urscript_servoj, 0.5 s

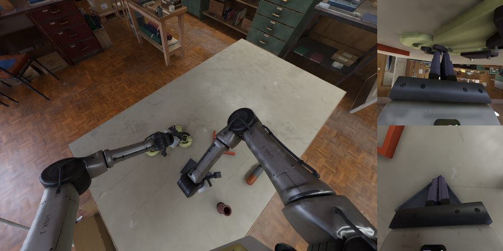R joints 69 11 -128 116 64 -103 21, 269 -137 24, 11 -64 -76, -99 -16 0, 2. L joints 65 20 -104 88 42 -27 -148, 526 -47 38, 35 -60 -72, 87 50 0, 6. Torso joints 361. Base. Head -16 62. Camera 222 -18 731, 45 -13 -88, -27 -96 0
servoj([1.2102, 0.1953, -2.2407, 2.0318, 1.1172, -1.8062, 0.3633]) # right
rq_move(251) # right
servoj([1.1301, 0.3564, -1.8144, 1.5373, 0.7251, -0.4708, -2.5744]) # left
rq_move(239) # left
set_torso([0.361])
set_base([0.000, 0.000, 0.0000])
set_head([-0.2752, 1.0823])

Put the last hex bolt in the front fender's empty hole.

servoj([1.2097, 0.1956, -2.2419, 2.0301, 1.1147, -1.8048, 0.3636]) # right
rq_move(255) # right
servoj([1.1286, 0.3555, -1.8150, 1.5347, 0.7237, -0.4694, -2.5744]) # left
rq_move(197) # left
set_base([0.000, 0.000, 0.0001])
